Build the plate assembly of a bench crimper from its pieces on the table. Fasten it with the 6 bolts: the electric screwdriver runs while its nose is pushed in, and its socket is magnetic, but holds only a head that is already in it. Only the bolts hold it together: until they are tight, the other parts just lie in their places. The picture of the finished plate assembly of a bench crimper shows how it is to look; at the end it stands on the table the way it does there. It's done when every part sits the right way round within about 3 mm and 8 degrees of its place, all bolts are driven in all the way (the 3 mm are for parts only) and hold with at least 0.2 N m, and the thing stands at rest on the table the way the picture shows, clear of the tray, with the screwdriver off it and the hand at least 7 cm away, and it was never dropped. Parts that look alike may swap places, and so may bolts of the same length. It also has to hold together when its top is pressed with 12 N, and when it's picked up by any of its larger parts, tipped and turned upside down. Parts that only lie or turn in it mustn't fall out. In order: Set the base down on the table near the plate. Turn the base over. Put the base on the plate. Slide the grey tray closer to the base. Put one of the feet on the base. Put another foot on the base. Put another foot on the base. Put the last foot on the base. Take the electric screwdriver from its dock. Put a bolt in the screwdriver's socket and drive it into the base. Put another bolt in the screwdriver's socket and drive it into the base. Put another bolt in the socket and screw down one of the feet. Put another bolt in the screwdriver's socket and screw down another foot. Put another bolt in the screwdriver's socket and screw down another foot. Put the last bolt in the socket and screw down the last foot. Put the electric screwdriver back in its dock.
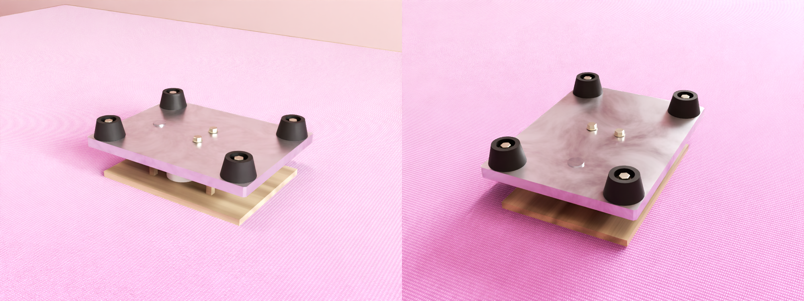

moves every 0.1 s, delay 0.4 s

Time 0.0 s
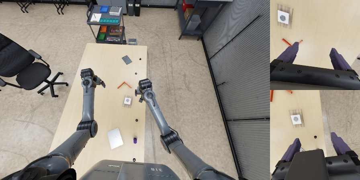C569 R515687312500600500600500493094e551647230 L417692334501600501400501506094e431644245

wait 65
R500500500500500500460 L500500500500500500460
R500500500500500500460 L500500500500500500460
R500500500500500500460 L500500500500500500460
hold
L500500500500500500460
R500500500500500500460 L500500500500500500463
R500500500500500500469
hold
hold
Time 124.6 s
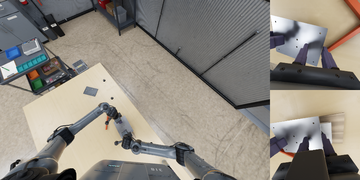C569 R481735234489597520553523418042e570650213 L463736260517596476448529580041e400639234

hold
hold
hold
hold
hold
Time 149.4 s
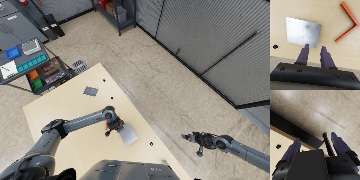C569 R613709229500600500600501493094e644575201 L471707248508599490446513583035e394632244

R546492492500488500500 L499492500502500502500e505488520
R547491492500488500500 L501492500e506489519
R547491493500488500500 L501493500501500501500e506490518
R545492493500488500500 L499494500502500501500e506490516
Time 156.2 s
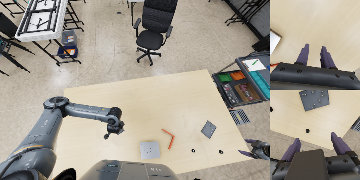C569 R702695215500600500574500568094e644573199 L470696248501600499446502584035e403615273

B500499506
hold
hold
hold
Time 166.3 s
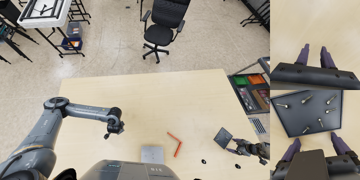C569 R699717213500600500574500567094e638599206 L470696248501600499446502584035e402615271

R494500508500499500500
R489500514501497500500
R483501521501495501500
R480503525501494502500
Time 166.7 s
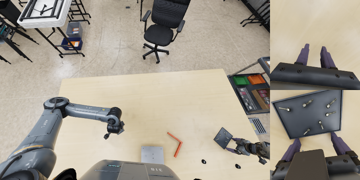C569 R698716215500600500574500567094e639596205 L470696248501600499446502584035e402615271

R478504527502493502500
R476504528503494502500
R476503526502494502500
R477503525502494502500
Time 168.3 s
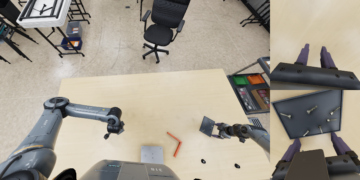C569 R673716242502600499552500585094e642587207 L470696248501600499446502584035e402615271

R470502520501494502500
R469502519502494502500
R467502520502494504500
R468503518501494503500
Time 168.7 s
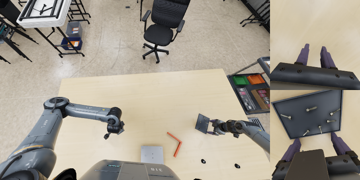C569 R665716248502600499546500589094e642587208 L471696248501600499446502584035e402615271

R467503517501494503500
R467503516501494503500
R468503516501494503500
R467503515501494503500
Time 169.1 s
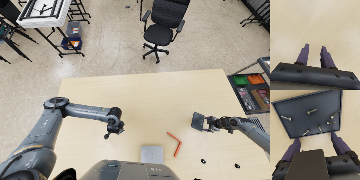C569 R656715253503600499539499592094e642587209 L471696248501600499446502584035e402615271

R466503513501493503500
R464503513501493503500
R464503513501494503500
R464502513501494503500
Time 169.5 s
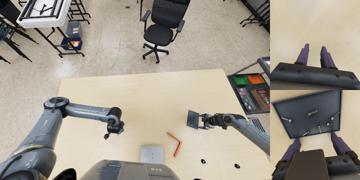C569 R647715258503600499532500595094e641589211 L471696248501600499446502584035e402615271

R463502512500494503500e497506509
R466502510500494503500
R466502510501494503500
R465502510501494503500
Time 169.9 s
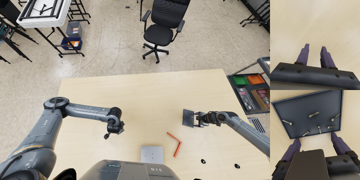C569 R636716262502600500524499597094e640591212 L471696248501600499446502584035e402615271

R463502510500494502500
R464502509500495503500
R466503508501494503500
R469502507501494503500
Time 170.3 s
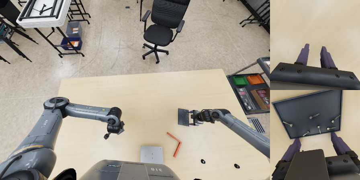C569 R626716266502600500516500599094e639594215 L471696248502600499446502584035e401615271

R469502506500495503500
R470502505500496502500
R470501504500495502500
R471502504500495503500
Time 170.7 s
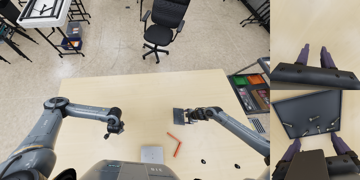C569 R615716269502600500509500600094e637597218 L471696248501600499446502584035e402615271

R477502503500496503500
R486500501
R495494500
R500482499
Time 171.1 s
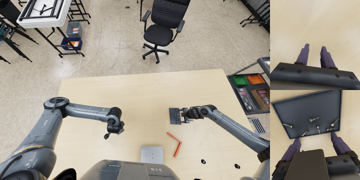C569 R607716270503600500503500600094e636600220 L471696248501600499446502584035e402615271

R501472499
R501466500
R501466501
R501471500500500500500
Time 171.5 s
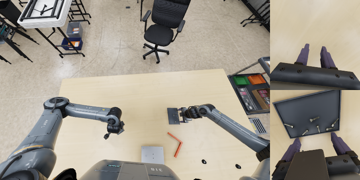C569 R604714271500600500500500600094e636600221 L470696248501600499446502584035e402615271

R500480500
R500491500
hold
hold
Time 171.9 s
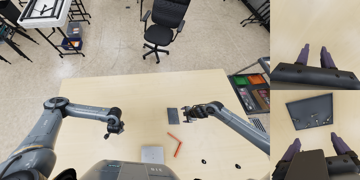C569 R604699271500600500500500600094e639593218 L470696248501600499446502584035e402615271

hold
hold
hold
hold
hold
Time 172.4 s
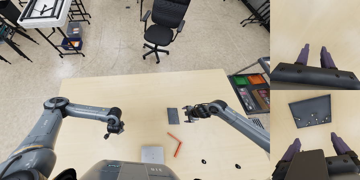C569 R604696271500600500500500600094e640590217 L470696248501600499446502584035e402615271

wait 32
R506499496500502500460
R516499487500506500460
R527499478500511500460
R534499473500514500460
R538499471500514500473
R539499470500514500500
R540499470500515500500
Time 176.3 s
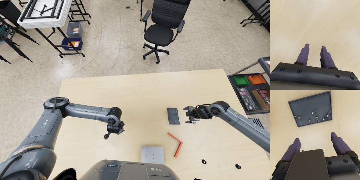C569 R607695268500600500505500600090e641588215 L470696248501600499446502584035e402615271

R540500470500515500500
R538500470500515500500
R537500470501515500500
R538500469500515500500
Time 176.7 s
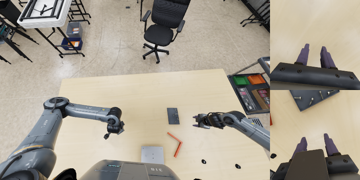C569 R623695256500600500526500597049e644575206 L470696248501600499446502584035e402615271

R538501469500515500500
R537501470500514500500
R537501470500514500500e499493493
R538501471500515500500
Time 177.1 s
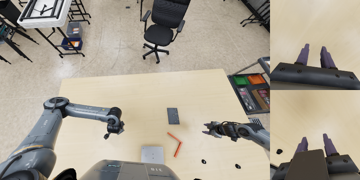C569 R640695243500600500548500588049e645564200 L470696248501600499446502584035e402615271

R538500471500515500500
R537499470500515500500
R536498469500515500500
R536498468500515500500
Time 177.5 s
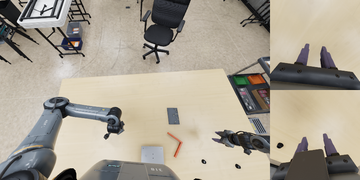C569 R657695229500600500566500575049e644559197 L470696248501600499446502584035e402615271

R538499469500515499500
R538500471500514499500
R538501471500514500500
R533501474500513500500
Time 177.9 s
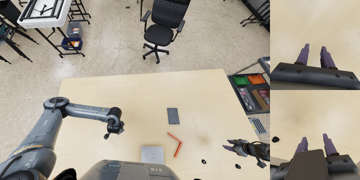C569 R674695216500600500581500558049e644558196 L470696248501600499446502584035e402615271

R525500480500510500500
R515499487500506499500
R506500495
R502500499500501500500
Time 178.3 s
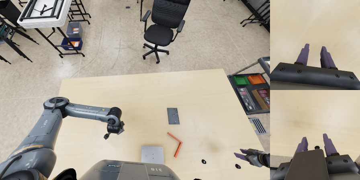C569 R691695203500600500592500538049e644563196 L470696248501600499446502584035e402615271

R500500500
hold
B498500501
B491499504
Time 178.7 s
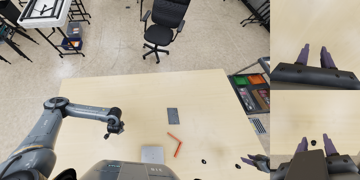C569 R698695197500600500596500529049e644568197 L470696248501600499446502584035e402615271

B478499510
B464498517
B453497522
B445496525
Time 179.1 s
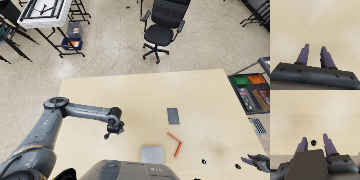C569 R698695197500600500596500528049e644568197 L470696248501600499446502584035e402615271

B441495527
B441495527
B444496526
B450497523
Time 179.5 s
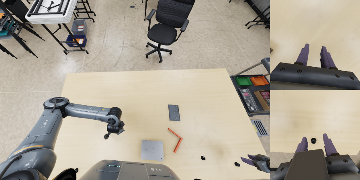C569 R698695197500600500596500528049e645568197 L470696248501600499446502584035e402615271

B459497519
B472498514
B485499507
hold
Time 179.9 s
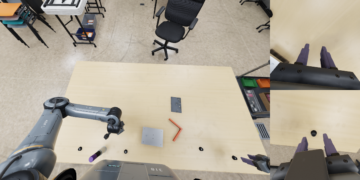C569 R698695197500600500596500528049e645568197 L470696248501600499446502584035e402615271

hold
hold
hold
hold
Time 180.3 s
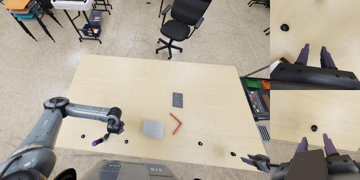C569 R698695197500600500596500528049e644568197 L470696248501600499446502584035e402615271

hold
hold
hold
hold
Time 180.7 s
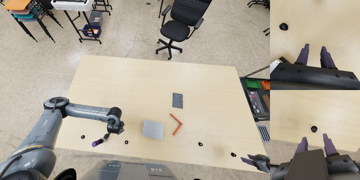C569 R698695197500600500596500528049e645568197 L470696248501600499446502584035e402615271

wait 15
R499509500
R498521499
R497531499
R498535499
R499531498
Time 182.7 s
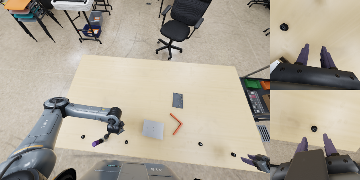C569 R698695197500600500596500528049e645568197 L470696248501600499446502584035e402615271

R500523499
R501516500
R500513501
R500508500
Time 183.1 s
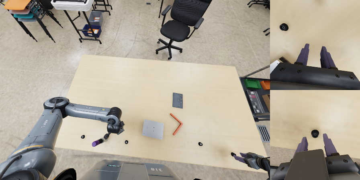C569 R697709197499600500596501528049e644580199 L470696248501600499446502584035e402615271

hold
R501500500
R501500501500500500460
R500500500500500500460
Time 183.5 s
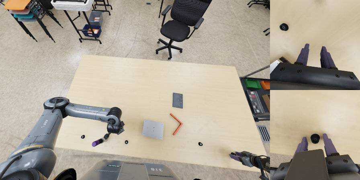C569 R697716197499600500596500528049e641590200 L470696248501600499446502584035e402615271

R499500500500500500460
hold
R500500500500500500462
hold
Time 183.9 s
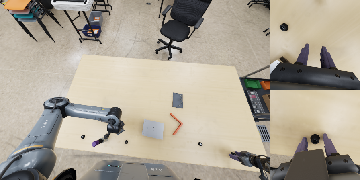C569 R697716197500600500596500528049e641591200 L470696248501600499446502584035e402615271

hold
hold
hold
hold
hold
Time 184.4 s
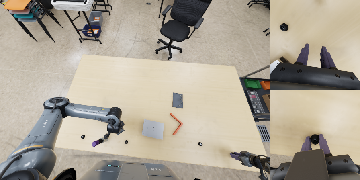C569 R697716196500600500596500528027e641591200 L470696248501600499446502584035e402615271

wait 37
R500499500 L500499500
R500494500 L500494500e500494500
R501486500e500486500 L500486500e500486500
R501478500e500479500 L500479500e500478500
R500474500e499474501 L500475500e500473499
R500471500e499472500 L500471500e500470499
R499471501e498472500 L500471500e500469498
R500473500e497474500 L501473501e500469496
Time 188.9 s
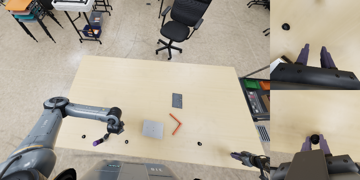C569 R697715196500600500596500528027e641592200 L470696248501600499446502584035e402616271

R500477500e496479500 L501477500e500472495
R499483500e496485500 L500483500e500477494
R499490500e496492500 L500491499e500485494
L500497500
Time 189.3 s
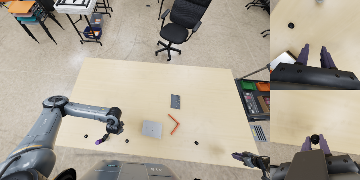C569 R697713197500600500596500528027e642589200 L470693248502600499446502584035e402615272

hold
R500501500
hold
hold
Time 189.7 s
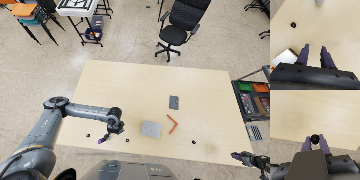C569 R697716196499600500596501528027e641591200 L470696248501600499446502584035e402616271

hold
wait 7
R500499500
R500495500 L500496500
R500488500e500488500 L500488500e500488500
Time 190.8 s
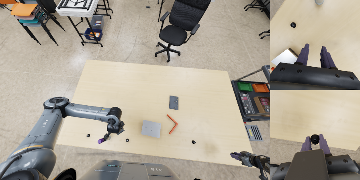C569 R697716196500600500596500528027e641591201 L470696248501600499446502584035e402615271

R501480500e499481500 L500480500e500479499
R500476501e498476500 L500476500e500473498
R499473501e499473500 L500473500e500471498
R500471500e498471500 L500470500e500468498
R500471500e497473500 L500471501e500468497
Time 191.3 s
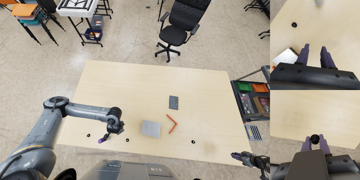C569 R698715196500600500596500528027e641591201 L470695248501600499446502584035e402616272

R499475500e496477500 L500476500e500470495
R499481500e496483499 L501481499e500475494
R499488500e495491499 L501488499e500482493
hold
